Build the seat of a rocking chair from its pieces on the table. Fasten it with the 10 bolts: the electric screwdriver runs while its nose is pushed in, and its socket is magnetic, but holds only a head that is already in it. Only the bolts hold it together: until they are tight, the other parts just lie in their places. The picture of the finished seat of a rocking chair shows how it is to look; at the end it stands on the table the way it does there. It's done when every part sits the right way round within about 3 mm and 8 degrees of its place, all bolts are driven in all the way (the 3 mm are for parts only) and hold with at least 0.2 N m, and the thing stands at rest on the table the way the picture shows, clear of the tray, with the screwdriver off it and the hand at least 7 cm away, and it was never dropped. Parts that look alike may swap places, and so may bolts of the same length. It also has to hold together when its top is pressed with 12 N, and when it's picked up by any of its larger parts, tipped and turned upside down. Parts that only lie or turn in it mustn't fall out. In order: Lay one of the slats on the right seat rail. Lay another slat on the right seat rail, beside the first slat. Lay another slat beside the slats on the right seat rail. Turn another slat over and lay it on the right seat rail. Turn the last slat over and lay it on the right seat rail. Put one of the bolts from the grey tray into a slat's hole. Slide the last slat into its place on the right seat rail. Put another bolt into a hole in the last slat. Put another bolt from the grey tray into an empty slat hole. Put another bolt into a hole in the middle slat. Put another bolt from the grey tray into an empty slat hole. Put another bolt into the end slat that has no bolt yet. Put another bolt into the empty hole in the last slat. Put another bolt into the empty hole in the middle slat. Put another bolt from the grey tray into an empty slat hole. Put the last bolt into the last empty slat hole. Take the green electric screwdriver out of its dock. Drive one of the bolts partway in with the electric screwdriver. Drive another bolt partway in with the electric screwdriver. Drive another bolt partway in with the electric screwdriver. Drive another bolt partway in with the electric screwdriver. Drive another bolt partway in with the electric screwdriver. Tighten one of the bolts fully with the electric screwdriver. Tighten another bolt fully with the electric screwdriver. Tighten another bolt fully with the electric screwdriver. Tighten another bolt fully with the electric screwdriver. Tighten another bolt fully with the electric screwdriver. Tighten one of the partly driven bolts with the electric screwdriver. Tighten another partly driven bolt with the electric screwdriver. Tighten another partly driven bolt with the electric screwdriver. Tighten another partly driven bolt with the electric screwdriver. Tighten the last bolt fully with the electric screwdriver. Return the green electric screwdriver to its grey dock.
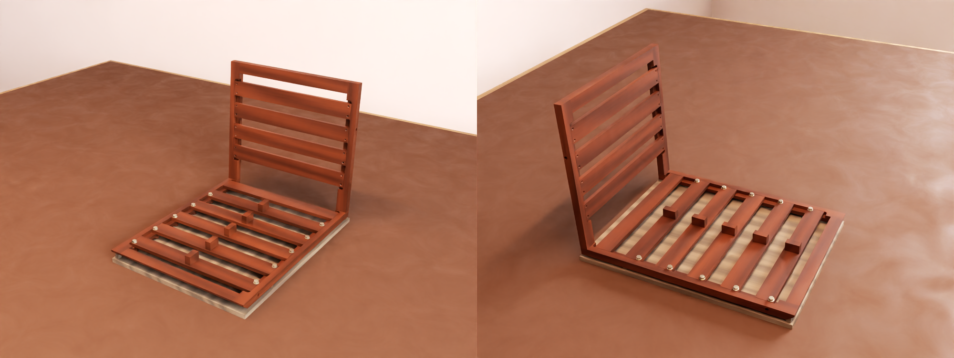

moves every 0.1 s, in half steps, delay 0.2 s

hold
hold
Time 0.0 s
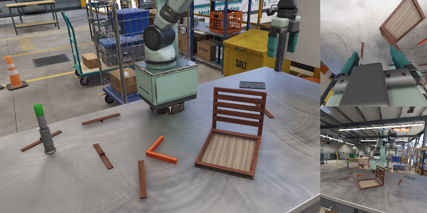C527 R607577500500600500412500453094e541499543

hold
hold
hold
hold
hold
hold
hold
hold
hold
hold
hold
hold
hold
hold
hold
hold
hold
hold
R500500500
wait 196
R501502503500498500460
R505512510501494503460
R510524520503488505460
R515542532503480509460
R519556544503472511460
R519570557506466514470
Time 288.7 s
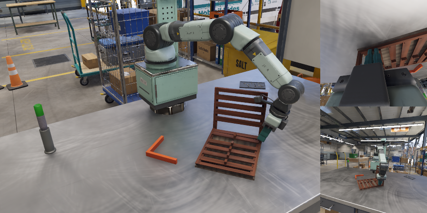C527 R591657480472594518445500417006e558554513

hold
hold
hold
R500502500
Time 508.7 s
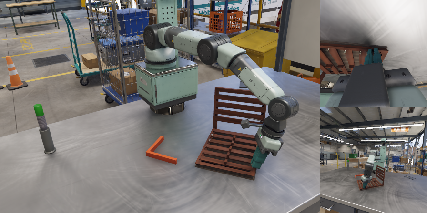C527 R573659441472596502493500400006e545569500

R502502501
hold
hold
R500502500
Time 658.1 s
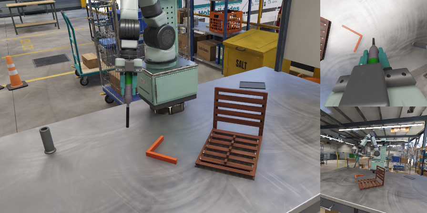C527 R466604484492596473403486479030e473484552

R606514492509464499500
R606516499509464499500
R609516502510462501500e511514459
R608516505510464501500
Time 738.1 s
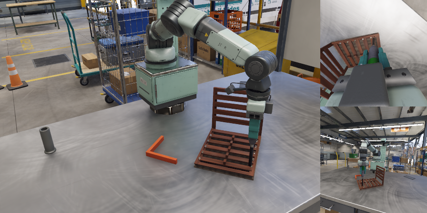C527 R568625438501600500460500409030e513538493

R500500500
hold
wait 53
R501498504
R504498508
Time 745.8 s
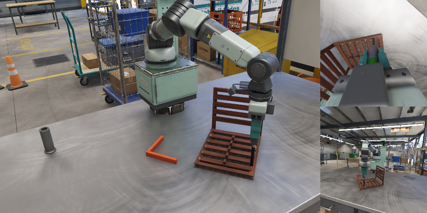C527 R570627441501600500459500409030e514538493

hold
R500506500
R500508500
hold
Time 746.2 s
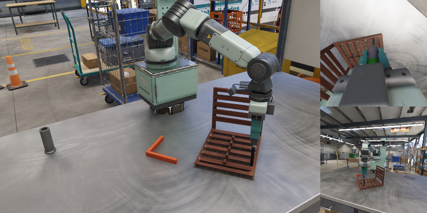C527 R570627441501600500459501409030e514538493

hold
R499506497
R499506497497500501500
hold
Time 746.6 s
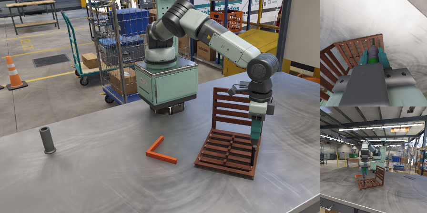C527 R570627441501600501460501409030e514539493

R500502500
R500498500
hold
hold
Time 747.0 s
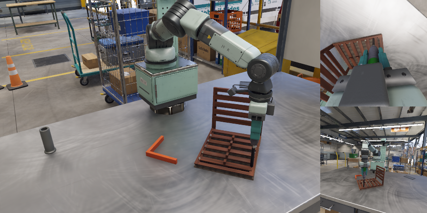C527 R570627441500600500460500409030e514538493

hold
hold
hold
hold
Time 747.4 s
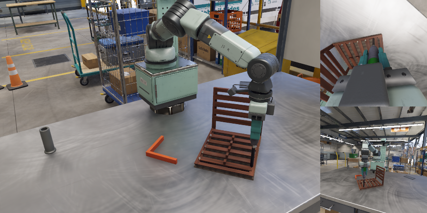C527 R570627441500600500460500409030e514538493

hold
hold
R500502500
R500508500
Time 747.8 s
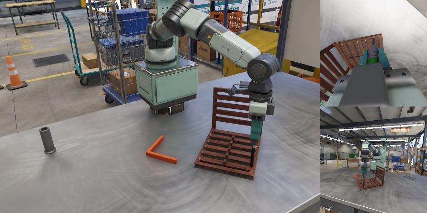C527 R570627441500600500460500409030e514538493

R500510500
hold
R500508500
hold
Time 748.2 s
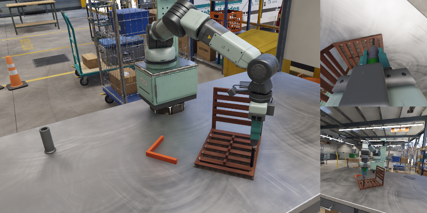C527 R570628441500600500460500409030e514539493

hold
hold
hold
hold
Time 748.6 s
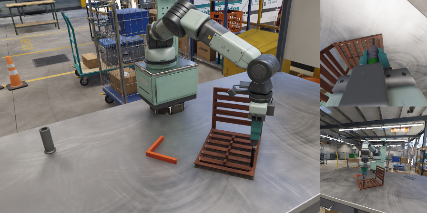C527 R570628441500600500460500409030e514539493

hold
hold
R500504500
R500500500
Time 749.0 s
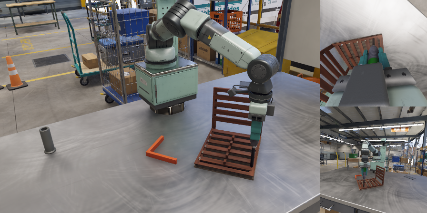C527 R570628441500600500460500409030e514539493

R498498499
hold
hold
R500500500
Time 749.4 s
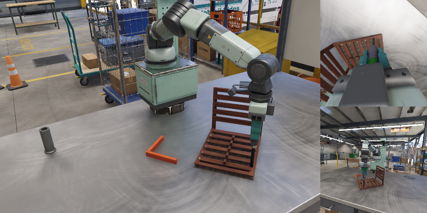C527 R570628441501600500460500409030e514538493

hold
hold
hold
hold
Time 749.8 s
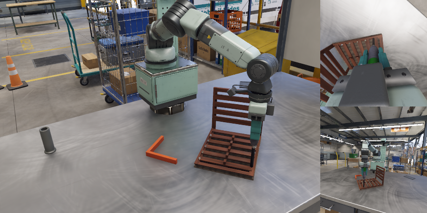C527 R570628441501600500460500409030e514538493

R500502500
R500508500
R500510500
R500510500
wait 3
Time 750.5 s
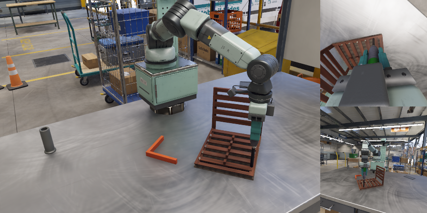C527 R570628441500600500460500409030e514539493

R500508500
hold
hold
hold
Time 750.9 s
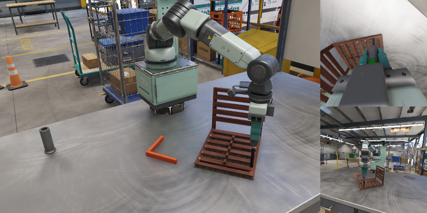C527 R570628441500600500460500409030e514539493

hold
R498508499
hold
hold
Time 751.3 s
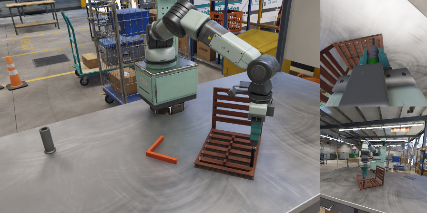C527 R570629441500600500460500409030e514539493

R500508500
hold
hold
R498508499
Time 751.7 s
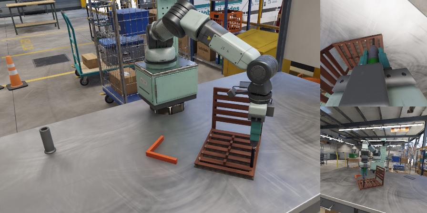C527 R570629441501600500460500409030e514539493

hold
hold
hold
hold
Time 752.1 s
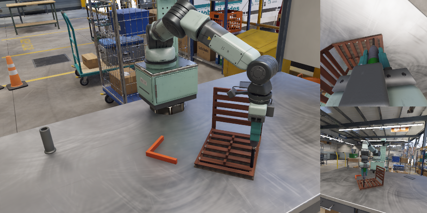C527 R570629441501600500460500409030e514539493

R500508500
hold
hold
hold
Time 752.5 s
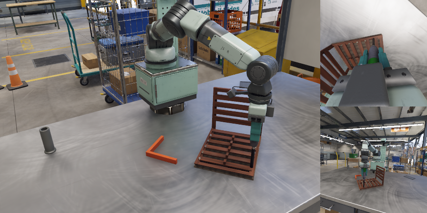C527 R570629441501600500460500409030e514539493

R498508499
hold
hold
hold
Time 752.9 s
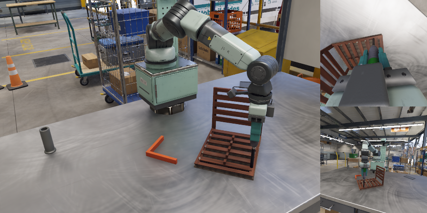C527 R570629441500600500460500408030e514539493

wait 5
R498504499
R500500500
R500498500
hold
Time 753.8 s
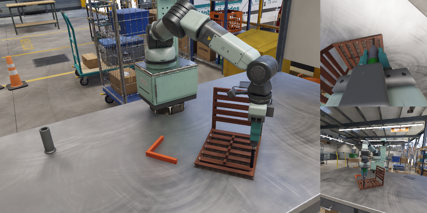C527 R570629441501600500460500409030e514539493

hold
hold
hold
hold
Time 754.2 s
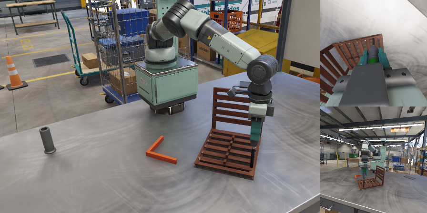C527 R570629441501600500460500409030e514539493

hold
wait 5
R495500496503500497500
R490500492507500492500
R481502488511500485500
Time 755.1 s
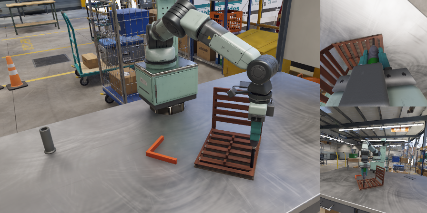C527 R570629441501600500460500408030e514539493

R474504483515500480500
R468506477519500475500
R468508477519500475500
R469510477518500476500
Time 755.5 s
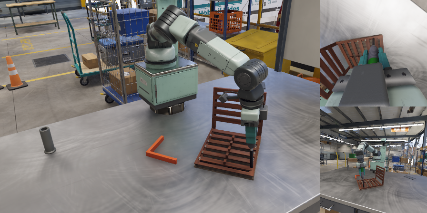C527 R566629438515598510461515409030e507543490

R473512479516500478500
R476510482514500483500
R482506486511502487500
R489502490504500493500
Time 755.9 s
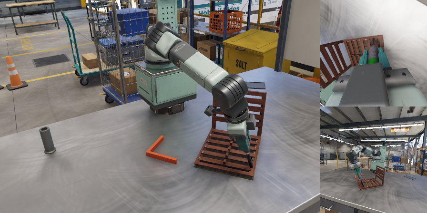C527 R560631433534591525466536413030e498555486

R495496496501500496500
R501490503500500500500
R505486504497500503500
R513484511493500508500
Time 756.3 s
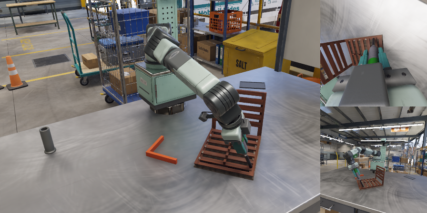C527 R557631432538588528468541415030e497560485

R519482519491500514500e502460507
R526480525488500519500
R531480529482500522500
R532484531481500525500
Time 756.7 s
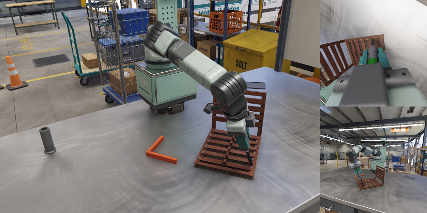C527 R561628435531592523465533413030e497554486

R534488532483500526500
R532492529484500522500
R526494525486500518500
R522496524489500515500
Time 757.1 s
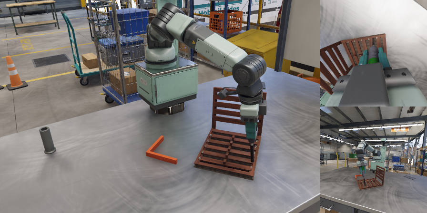C527 R568625442513599509460514409030e504541490

R519498521491500514500
R512500514493500508500
R509500511496500505500
R504500508499500504500
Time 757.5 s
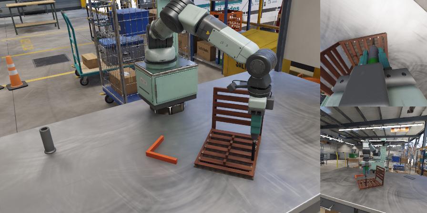C527 R572625447502600501460502409030e512535494

hold
hold
hold
hold
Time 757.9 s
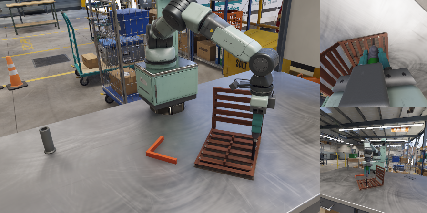C527 R573625448500600500460500408030e515534495

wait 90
R501500503
R503500505
R504500508
R505500510
R505500510
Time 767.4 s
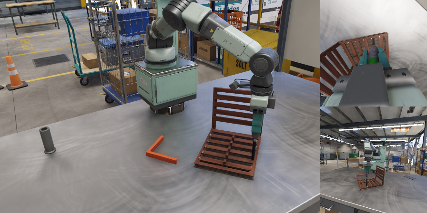C527 R573625448500600500460500408030e515533495

R504500508
R503500505
R503500503
R501502503
